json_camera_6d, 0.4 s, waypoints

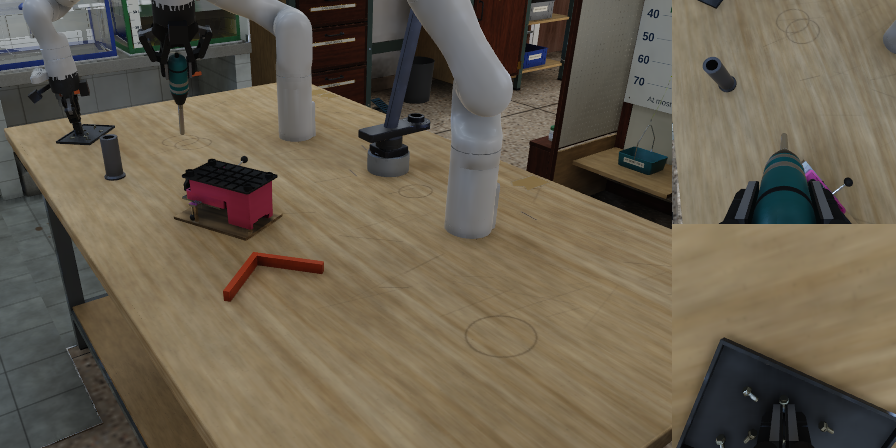R -702 -265 1744, 8 87 48, -30 -44 85, 2. L -305 -304 1236, -12 67 73, 94 -15 29, 36. Camera 586, 0 -89 -46
{"right": {"position": [-0.702, -0.265, 1.744], "rotation": [-0.951, 0.211, -0.225, -0.298, -0.436, 0.849], "gripper": 0.002}, "left": {"position": [-0.305, -0.304, 1.236], "rotation": [-0.307, -0.728, 0.613, 0.944, -0.150, 0.295], "gripper": 0.036}}

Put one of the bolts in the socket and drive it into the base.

{"right": {"position": [-0.702, -0.274, 1.740], "rotation": [-0.949, 0.216, -0.228, -0.302, -0.433, 0.849], "gripper": 0.000}, "left": {"position": [-0.298, -0.303, 1.233], "rotation": [-0.341, -0.745, 0.574, 0.928, -0.167, 0.334], "gripper": 0.027}}
